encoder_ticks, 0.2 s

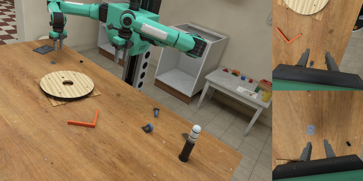R joints 82 56 -82 121 -93 93 -31, 486 -247 113, -1 0 -100, -100 -9 1, 36. L joints 117 63 -97 111 -73 101 -42, 507 335 288, 0 -1 -100, -100 3 0, 47. Torso joints 531. Base. Camera 1305 999 752, -71 -47 -52, -63 75 19
2986,2690,1111,3427,992,3111,1698,36,3377,2762,945,3309,1221,3198,1567,47,531,0,0,2048

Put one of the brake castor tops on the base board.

2951,2688,1099,3381,955,3081,1819,31,3398,2808,911,3318,1211,3200,1623,47,528,0,0,2048
